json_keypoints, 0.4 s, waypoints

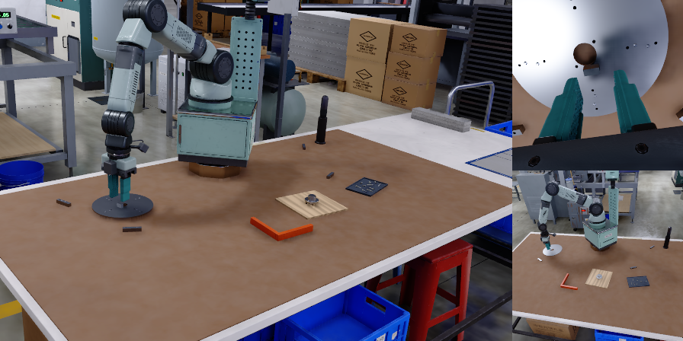R 431 -226 52, -1 0 -100, 46 89 0, 34. Camera 1976 261 739, -94 -5 -35, -8 99 7
{"arm": {"points": [432.1, -225.8, 172.5, 418.7, -250.2, 52.6, 443.6, -201.8, 52.3]}}

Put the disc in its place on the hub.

{"arm": {"points": [432.2, -233.3, 147.2, 419.2, -256.5, 27.3, 443.8, -210.5, 27.1]}}
